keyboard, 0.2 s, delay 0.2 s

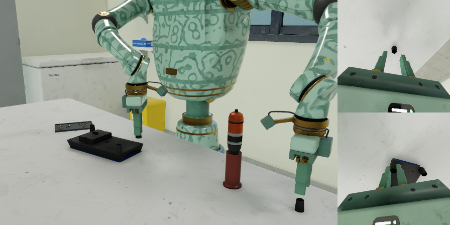R -97 321 998, 1 100 1, -9 2 -100, 17. L 292 331 648, 0 100 0, 55 0 84, 36. Base. Camera 395, 0 25 97, 100 0 0

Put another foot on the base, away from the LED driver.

R> f5 x16
